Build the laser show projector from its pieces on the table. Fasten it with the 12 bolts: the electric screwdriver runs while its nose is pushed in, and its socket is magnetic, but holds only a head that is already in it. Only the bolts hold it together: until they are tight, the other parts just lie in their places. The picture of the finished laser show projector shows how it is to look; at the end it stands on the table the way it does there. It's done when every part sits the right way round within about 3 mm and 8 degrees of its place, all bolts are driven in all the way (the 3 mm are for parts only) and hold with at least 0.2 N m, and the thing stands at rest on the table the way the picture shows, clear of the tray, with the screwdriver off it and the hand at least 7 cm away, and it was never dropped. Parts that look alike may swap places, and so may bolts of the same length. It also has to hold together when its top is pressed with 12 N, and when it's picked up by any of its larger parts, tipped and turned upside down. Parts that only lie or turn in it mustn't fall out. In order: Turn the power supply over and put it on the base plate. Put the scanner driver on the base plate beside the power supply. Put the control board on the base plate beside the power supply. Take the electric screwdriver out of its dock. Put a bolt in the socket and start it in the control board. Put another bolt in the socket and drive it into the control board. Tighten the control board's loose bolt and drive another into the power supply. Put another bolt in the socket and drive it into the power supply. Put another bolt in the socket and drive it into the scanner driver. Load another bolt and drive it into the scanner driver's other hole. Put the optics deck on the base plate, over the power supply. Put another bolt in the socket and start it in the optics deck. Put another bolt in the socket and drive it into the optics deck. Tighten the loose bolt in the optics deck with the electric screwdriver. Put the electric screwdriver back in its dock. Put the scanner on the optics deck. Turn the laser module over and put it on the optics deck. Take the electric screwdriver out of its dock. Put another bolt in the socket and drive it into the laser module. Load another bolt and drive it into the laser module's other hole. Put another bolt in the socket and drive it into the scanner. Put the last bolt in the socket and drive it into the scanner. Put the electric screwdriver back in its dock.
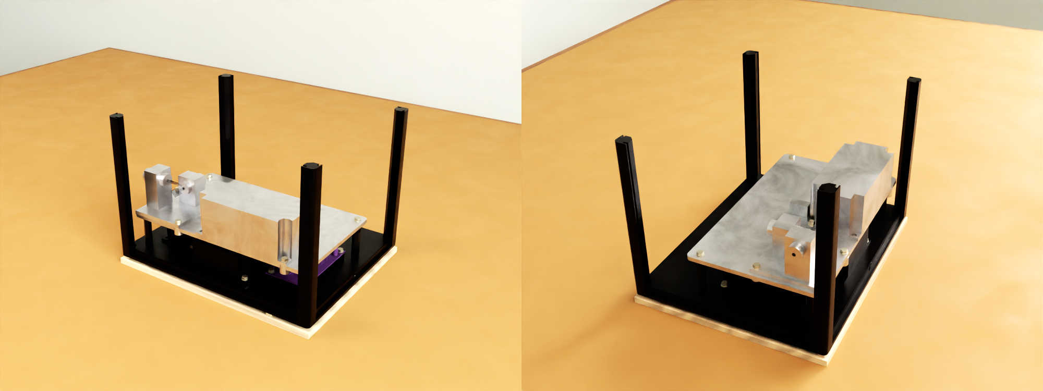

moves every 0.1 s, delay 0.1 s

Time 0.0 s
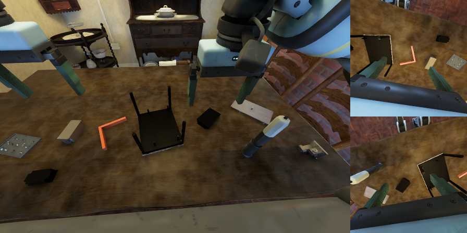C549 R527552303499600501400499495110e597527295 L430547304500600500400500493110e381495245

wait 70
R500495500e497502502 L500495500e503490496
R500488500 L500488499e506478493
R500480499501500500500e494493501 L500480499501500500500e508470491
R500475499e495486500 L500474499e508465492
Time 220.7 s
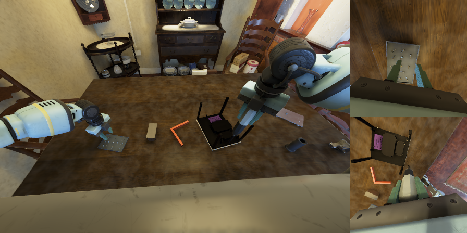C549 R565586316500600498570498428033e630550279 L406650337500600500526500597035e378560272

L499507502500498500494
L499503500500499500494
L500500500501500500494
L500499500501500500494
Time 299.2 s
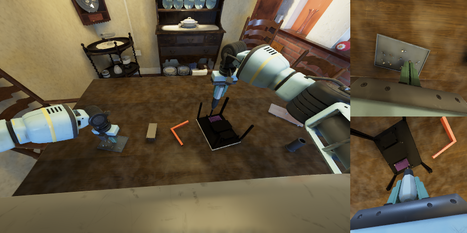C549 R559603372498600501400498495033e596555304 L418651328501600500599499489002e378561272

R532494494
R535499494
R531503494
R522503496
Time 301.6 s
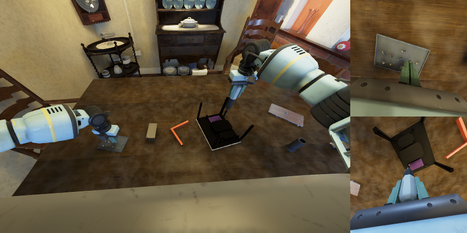C549 R578602369499600500400499495033e608554298 L418651328501600500599499489002e378561272

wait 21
R499499499
R498501499
R499503500
R499504501
R499504501
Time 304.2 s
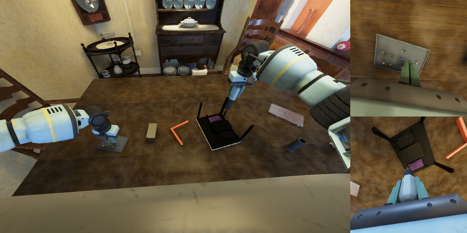C549 R578603369499600500400499495033e608554298 L418651328501600500599499489002e378561272

R498503501
R499503500
R499504500
R500505500
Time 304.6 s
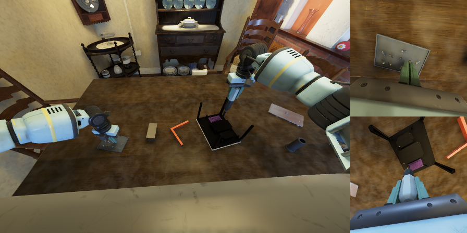C549 R577605369499600500400499495033e607555298 L418651328501600500599499489002e378561272

R499504500
R499504500
R500503500
R500503500
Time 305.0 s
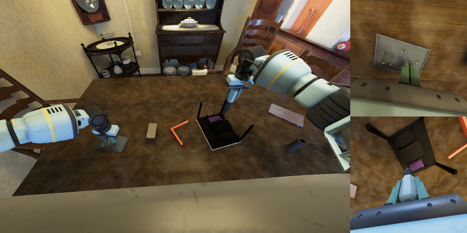C549 R577608369499600500400499495033e607556298 L418651328501600500599499489002e378561272

R500503500
R500504499
R500505499
R500505500
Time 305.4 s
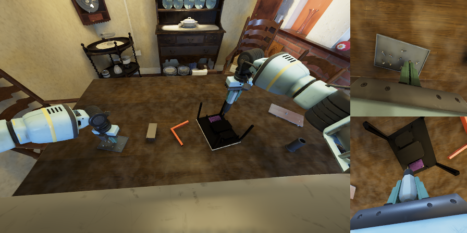C549 R577610369499600500400499495033e607557298 L418651328501600500599499489002e378561272

R500499500
R500497500
hold
hold
